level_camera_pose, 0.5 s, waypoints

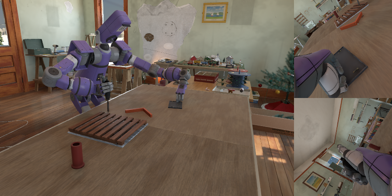R -172 262 1128, 89 -31 -33, -37 -10 -92, 0, tips 66 95 79, 21 34 77, 5 29 64, -11 29 61. L 244 472 1444, -1 100 -3, 36 3 93, 0, tips 17 -36 107, 18 -58 108, 6 -44 74, -10 -40 66. Base. Camera 1237, 1 29 96, 100 -2 0
R457566532589469467463490408000t500500500i500500500m500500500r500500500 L561618611499600497536503593000t500500500i500500500m500500500r500500500 B500500500

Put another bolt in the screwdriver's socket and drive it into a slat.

R457565532589469468463490407000t498501500i500500496m500501498r500502500 L561620611499600496536504593000m500500499
